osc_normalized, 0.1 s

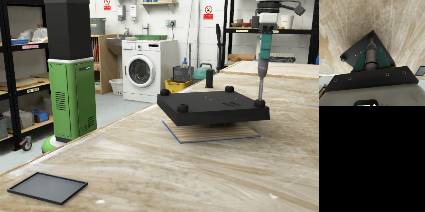R 916 -248 270, -1 -1 -100, 26 -97 1, 31. Base. Camera 1099 -1311 375, -44 86 -26, 89 46 0

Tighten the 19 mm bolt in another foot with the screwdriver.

[0.000, 0.000, 0.000, 0.000, 0.000, 0.000, 1.00, 0.000, 0.000, 0.000]
